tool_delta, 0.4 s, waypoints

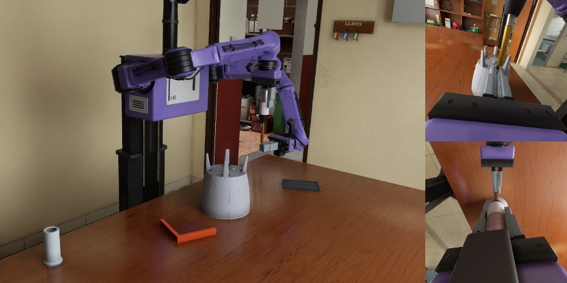R 198 257 1534, 0 100 0, 80 0 -60, 36. L 208 424 1537, -74 0 -67, -67 0 74, 3. Base. Camera 619, 1 26 97, 100 -4 0

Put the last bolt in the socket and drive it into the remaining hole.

R506503492500500500489 L500501501500500500503
